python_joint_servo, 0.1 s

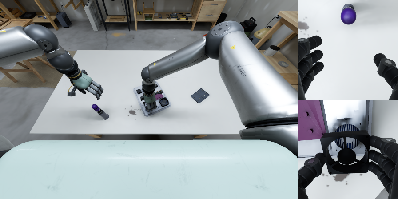R joints 96 2 -128 95 -51 3 -22, 459 3 98, -1 0 -100, -91 -42 0, 63, tips 0 -43 145, 23 38 147, 0 38 147, -23 38 146. L joints 107 65 -108 119 -84 5 43, 444 340 268, 0 0 -100, 18 98 0, 80, tips 0 50 145, 23 -48 147, 0 -48 147, -23 -48 147. Torso joints 808. Base. Head 0 60. Camera 122 4 757, 50 0 -87, 0 -100 0
right.servo_j([1.684, 0.030, -2.236, 1.659, -0.898, 0.056, -0.392])
right.gripper.move(0.063)
right.move_thumb(0.000, -0.043, 0.145)
right.move_index(0.023, 0.038, 0.147)
right.move_middle(0.000, 0.038, 0.147)
right.move_ring(-0.023, 0.038, 0.146)
left.servo_j([1.872, 1.127, -1.884, 2.073, -1.473, 0.092, 0.754])
left.gripper.move(0.080)
left.move_thumb(0.000, 0.050, 0.145)
left.move_index(0.023, -0.048, 0.147)
left.move_middle(0.000, -0.048, 0.147)
left.move_ring(-0.023, -0.048, 0.147)
torso.move(0.808)
base.move(0.000, 0.000, 0.000)
head.move(-0.002, 1.049)

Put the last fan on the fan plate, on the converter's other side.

right.servo_j([1.642, 0.018, -2.257, 1.624, -0.878, 0.033, -0.406])
right.gripper.move(0.048)
right.move_thumb(0.000, -0.033, 0.144)
right.move_index(0.023, 0.032, 0.146)
right.move_middle(0.000, 0.031, 0.146)
right.move_ring(-0.023, 0.031, 0.146)
left.servo_j([1.927, 1.120, -1.937, 2.079, -1.459, 0.112, 0.759])
torso.move(0.802)
